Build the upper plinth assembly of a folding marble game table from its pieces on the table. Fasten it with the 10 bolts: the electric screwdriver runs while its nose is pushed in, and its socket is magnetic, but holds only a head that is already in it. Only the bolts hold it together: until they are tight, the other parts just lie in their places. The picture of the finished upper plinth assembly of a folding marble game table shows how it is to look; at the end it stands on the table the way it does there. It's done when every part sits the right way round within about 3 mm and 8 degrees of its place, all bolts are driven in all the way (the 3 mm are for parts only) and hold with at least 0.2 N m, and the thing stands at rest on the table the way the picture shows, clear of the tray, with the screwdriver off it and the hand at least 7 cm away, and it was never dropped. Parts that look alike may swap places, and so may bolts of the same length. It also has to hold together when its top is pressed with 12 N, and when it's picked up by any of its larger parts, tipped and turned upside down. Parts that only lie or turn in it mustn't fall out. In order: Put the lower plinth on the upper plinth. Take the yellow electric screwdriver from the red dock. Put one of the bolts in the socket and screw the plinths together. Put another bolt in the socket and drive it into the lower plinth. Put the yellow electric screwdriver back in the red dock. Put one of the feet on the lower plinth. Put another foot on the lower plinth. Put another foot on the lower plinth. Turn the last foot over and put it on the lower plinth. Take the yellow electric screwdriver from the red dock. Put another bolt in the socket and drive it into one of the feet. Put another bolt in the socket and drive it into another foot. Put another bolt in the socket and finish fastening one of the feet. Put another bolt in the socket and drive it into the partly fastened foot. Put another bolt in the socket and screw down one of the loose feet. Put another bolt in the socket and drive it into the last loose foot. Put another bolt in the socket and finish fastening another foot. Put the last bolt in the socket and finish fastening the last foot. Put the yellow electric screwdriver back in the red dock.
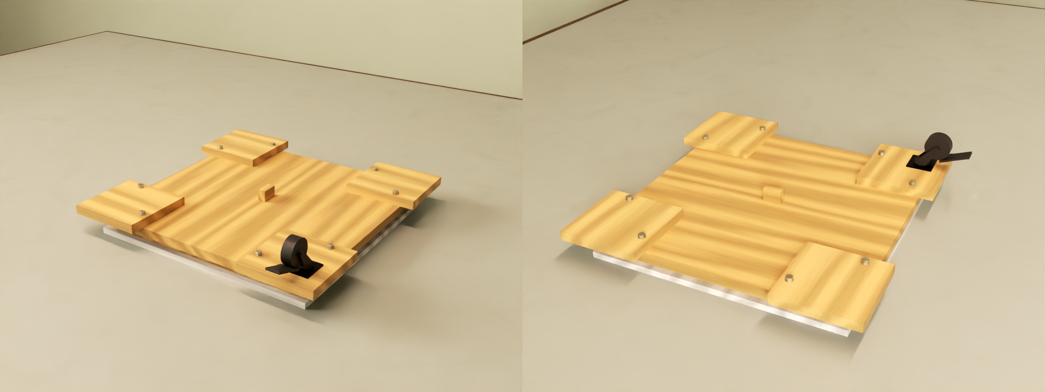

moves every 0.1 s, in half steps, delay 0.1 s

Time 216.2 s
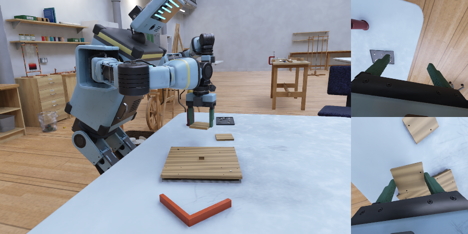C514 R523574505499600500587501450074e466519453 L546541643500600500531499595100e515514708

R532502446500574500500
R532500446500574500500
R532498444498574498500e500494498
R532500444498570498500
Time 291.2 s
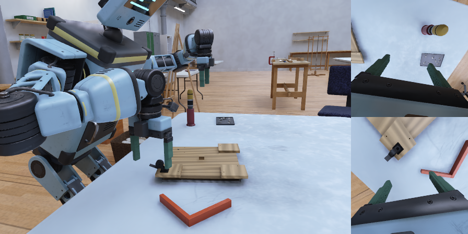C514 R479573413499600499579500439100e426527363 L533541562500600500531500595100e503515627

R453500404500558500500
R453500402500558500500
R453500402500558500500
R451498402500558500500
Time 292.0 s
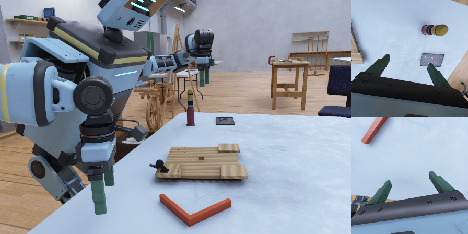C514 R458573371499600500503500400100e384510365 L533541562500600501531499595100e503515627

R453498404500558500500
R453500404500558500500e472488512
R453502402500558500500
R455500403498558500500
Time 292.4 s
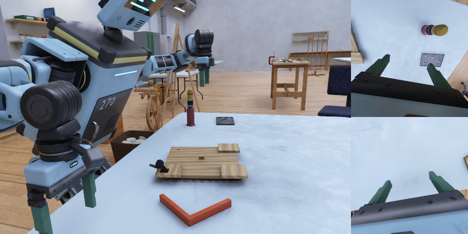C514 R448572350500600501460501408100e376506368 L533540562500600500531499595100e503515627

R453502406500556502500
R453500406500558500500
R453502404498558500500
R453504404498558500500e513514494
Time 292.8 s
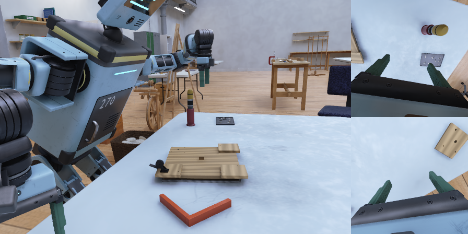C514 R438573330500600501425501434100e374505369 L533541562500600500531499595100e503514627

R455506405500558502500 Le502504498
R458510409500554502500
R460514411498552500500
R466522428498542500500
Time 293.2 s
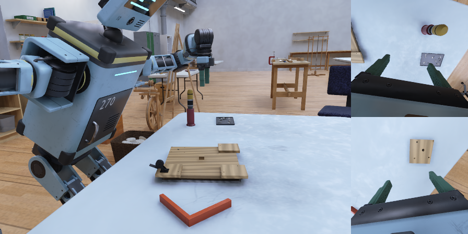C514 R429574310500600501405500470100e379507367 L533540562500600500531499595100e503514627

R473522446498532500500
R485522465498518502500
R492520483500508502500
R497512493
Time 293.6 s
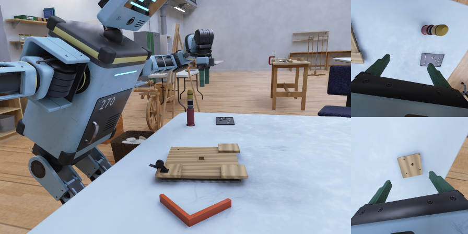C514 R424579299500600501400500491100e385511364 L533540562500600501531499595100e503515627

hold
R500500500498500500500
hold
hold
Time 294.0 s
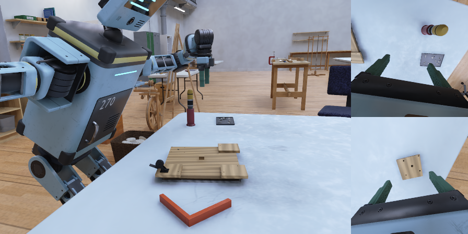C514 R423580299500600500400500492100e386512364 L533540562500600501531499595100e503515627

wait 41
R500504500
R499512496
R497522493500500500492
R497530492
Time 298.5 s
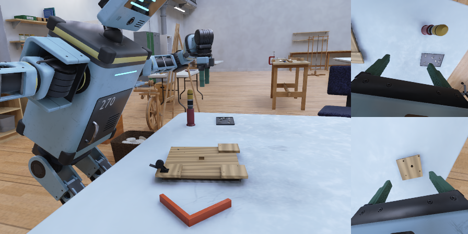C514 R423581298500600500400500491100e386512364 L533540562500600500531499595100e503515627

R497538490
R495544489
R497542493
R497534495500500500500
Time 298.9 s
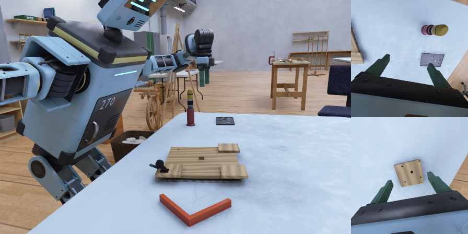C514 R423589296500600501400500491092e390515363 L533540562500600500531499595100e503515627

R498524500
R498514500
R500508502
hold
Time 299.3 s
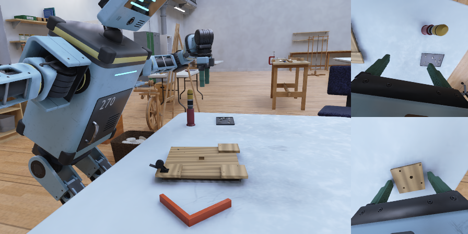C514 R422594296500600501400500491092e392517363 L533540562500600501531499595100e503515627

hold
hold
R500500500500500500460
R500500500500500500460
R500500500500500500460
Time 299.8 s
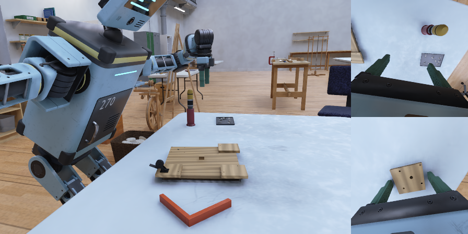C514 R422595296500600501400500491085e392517363 L533540562500600501531499595100e503515627

R500500500500500500460
R500500500500500500490
R500500500500500500490
R500500500500500500490
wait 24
R500498500
R500492500 L499496494494506501500
R500482500 L498492486486514502500
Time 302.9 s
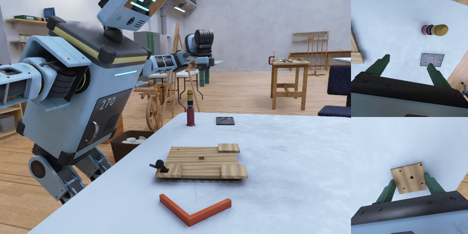C514 R422595296500600501400500491074e392517363 L533540562500600501531499595100e503515627

R503468505 L495486475475524503500
R508456511502498498500 L495482465467532503500
R516450529507494497500 L494476455457542504500
R524450546511492495500 L493470449449548503500
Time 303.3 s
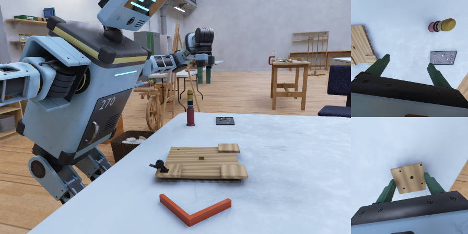C514 R423589297501600501400501491074e389515363 L532538557497599484546515587100e501515629

R533456565515490494500e468482512 L493468447446548498500
R541464583517488494500 L493466447445546492500e484506512
R545468593519486493500e470486512 L492464444441544488500
R545468597520484491500 L492462444439540485500e484506512
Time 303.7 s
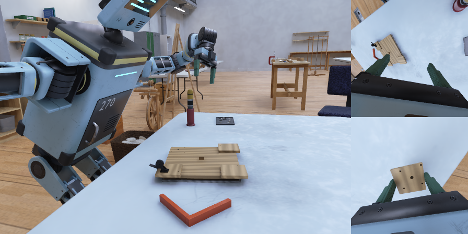C514 R430579311504599510401505484074e383510365 L531531546486586451573543554100e499517630

R544472599521484491500 L492464446440536481500
R543466597520486491500 L493458449439534477500
R541468597520486491500 L495462449437530475500
R543466597520486489500e487500506 L495460451437526473500
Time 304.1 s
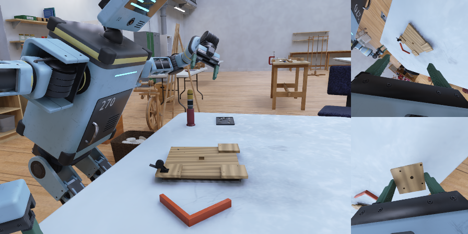C514 R439572331508597524404514474074e377507368 L529523534477560423588546510100e496519632

R547464596520486489500 L493458451438520469500
R549466594520484487500 L493458452436516469500
R549468594520486487500 L494462459441512471500
R549468596520486487500 L495470465451508475500e509552477
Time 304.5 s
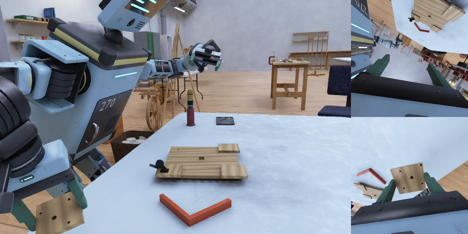C514 R448565351512592538409526467074e375506369 L527514523472525407595522478100e497526631

R549466596518486486500e507508495 L497478475464504481500e510558475
R549466596518488486500 L500486486477502489500e507550479
R549468598518488486500 L499494494488502496500
R547464598518488484500 L498496498
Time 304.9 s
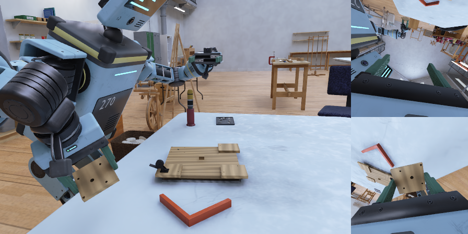C514 R459558372516584551416539462074e377508368 L527509517470502405595501470100e499537627

R545464597518488484500
R543462593518488484500
R546462591518488484500
R549462594517488482500
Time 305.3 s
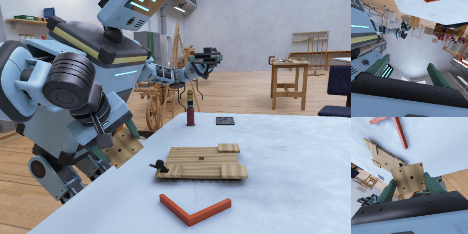C514 R468550393520575563425553461074e381509366 L526508517470501405595500470100e499538626

R549466594517490482500
R547466594517492482500
R547466594517492482500
R547466594517490482500
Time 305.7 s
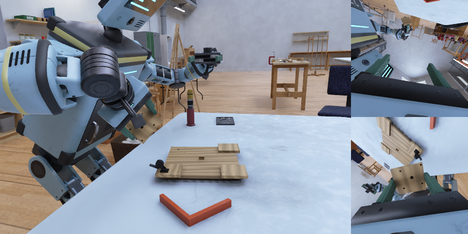C514 R478543413523564573435566462074e390512363 L526508517470501405595500470100e499538626

R545466593517492482500
R545464595517492480500e566514491
R545464593517492480500
R546466591515494480500
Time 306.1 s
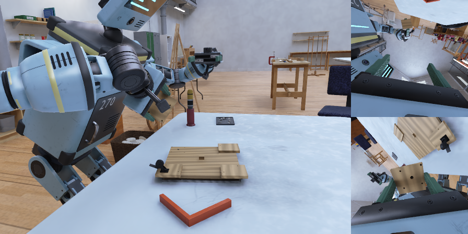C514 R488535433525552582447578467074e403517361 L526508517470501405595500470100e499538626

R546468591517494480500
R546466591517494480500
R546466591515496480500
R546466591515496480500e588512519
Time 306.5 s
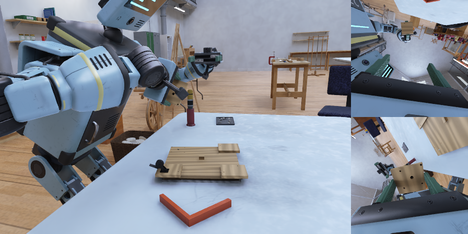C514 R498528453527538588460588474074e421521361 L526508517470501405595500470100e499538626

R546464591515496480500
R548462590515498478500
R550464592515498478500
R548464592515498480500
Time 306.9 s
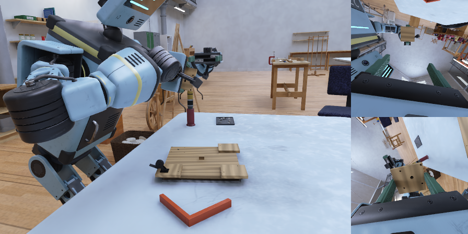C514 R507520473529524593475595483074e440523367 L526508517470501405595500470100e499537626

R550462592515500480500
R548462590515500480500
R541466579515500480500
R533472565512500484500
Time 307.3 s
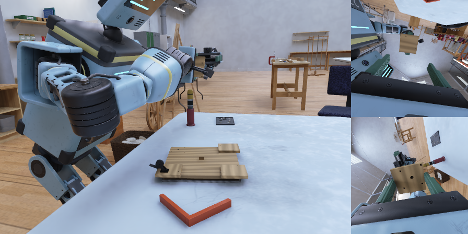C514 R517512493530510595489599493074e460524378 L526508517470501405595500470100e499537626

R524480544508500489500
R516488527505502493500
R508496511
R503500505500500498500
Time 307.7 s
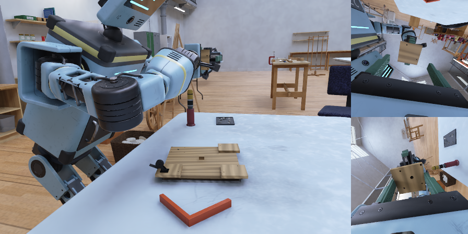C514 R522508503530501595498600500074e469525385 L527508517470501405595500470100e499537626

hold
hold
hold
hold
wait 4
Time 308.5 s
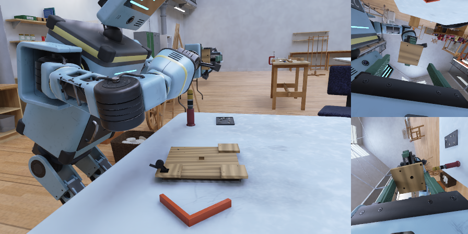C514 R523508504530500595499600500074e469525386 L526508517470501405595500470100e499537626

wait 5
L500500500500500500492
L499500496e505510495
L495498489
L493498479e513522482
L492498471
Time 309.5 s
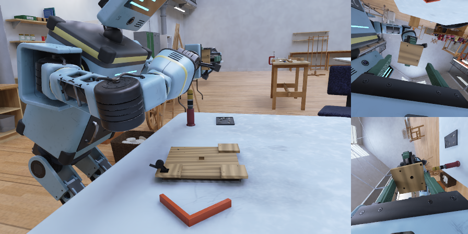C514 R523508504530500595499600500074e470525386 L526508516470501405595500470092e500539625

L489502462498502500500
L488500458
L488500460
L490500470
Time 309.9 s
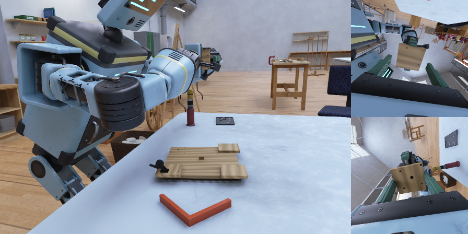C514 R523508504530500595499600500074e470525386 L524508508469500405595500469092e504542619

L493500481
L498500488
L499500494
hold
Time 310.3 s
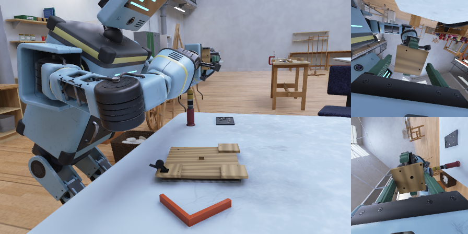C514 R523508504530500595499600500074e470525386 L522508503469500405595500469092e507543616

hold
L500500500500500500460
L500500500500500500460
L500500500500500500460
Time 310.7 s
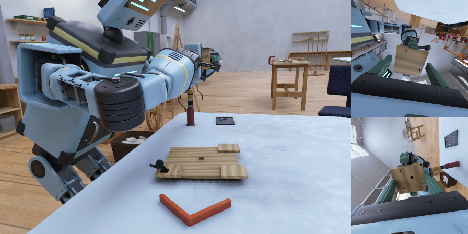C514 R523508504530500595499600500074e470525386 L522508503469500405595500469083e507543616

L500500500500500500490
L500500500500500500490
L500500500500500500490
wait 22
R500500500500500500522
hold
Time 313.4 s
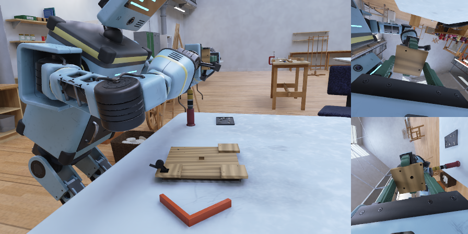C514 R523508504530500595499600500074e470525386 L522508503469500405595500469073e507543616

hold
hold
hold
R499500494 L501500504
R496500487 L503500508
